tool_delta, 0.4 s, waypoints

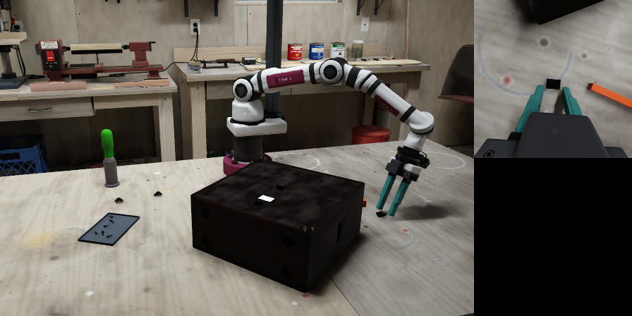R 410 531 1054, -34 93 -16, -45 -1 89, 32. Camera 553, 0 34 94, 100 0 0

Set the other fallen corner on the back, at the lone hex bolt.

R497499507500500500500
